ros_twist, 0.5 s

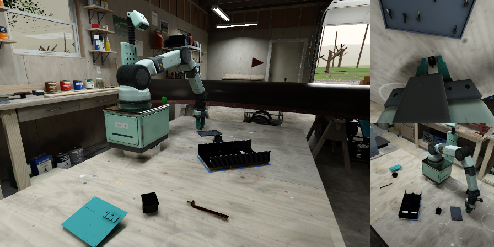R 133 513 17, 0 0 -100, -50 -87 0, 27. Camera 613 -800 418, -40 88 -26, 91 42 1

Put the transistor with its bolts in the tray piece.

twist: {linear: {x: 0.000, y: 0.001, z: 0.000}, angular: {x: 0.00, y: 0.00, z: 0.00}}
gripper: {position: 0.000}
